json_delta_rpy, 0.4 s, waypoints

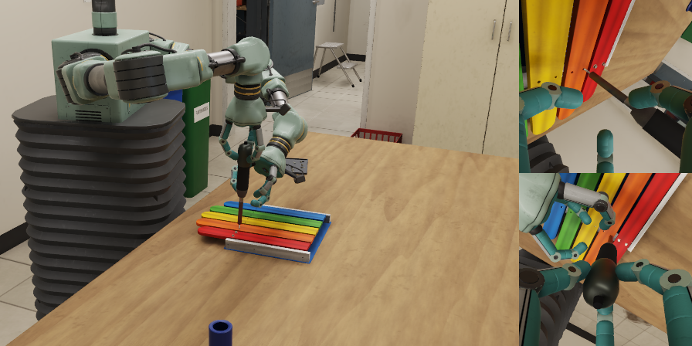R 438 -239 984, -5 14 -99, -23 -97 -13, 28, tips 0 -25 145, 18 10 143, -18 10 143. L 443 -193 859, -37 -72 -59, 63 -66 40, 50, tips 0 33 134, 28 -16 134, -28 -17 134. Base. Camera 621 -1565 1421, -10 94 -34, 99 12 2

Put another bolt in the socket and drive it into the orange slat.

{"right": {"position": {"x": -6.4, "y": 7.6, "z": 0.1}, "rotation": {"roll": -3.8, "pitch": -1.5, "yaw": -0.3}, "grip": 0.09, "thumb": {"thumb_x": -1.0, "thumb_y": 15.6, "thumb_z": -7.4}, "index": {"index_x": -12.8, "index_y": -6.8, "index_z": -6.4}, "middle": {"middle_x": 16.0, "middle_y": -12.9, "middle_z": -10.0}}, "left": {"position": {"x": 0.2, "y": 0.1, "z": -0.1}, "thumb": {"thumb_x": 0.0, "thumb_y": 0.1, "thumb_z": 0.0}, "index": {"index_x": 0.5, "index_y": 0.2, "index_z": -0.2}, "middle": {"middle_x": -0.2, "middle_y": -0.2, "middle_z": 0.1}}, "base": {"forward": 0.1, "left": -0.2, "turn_left": 0.0}}
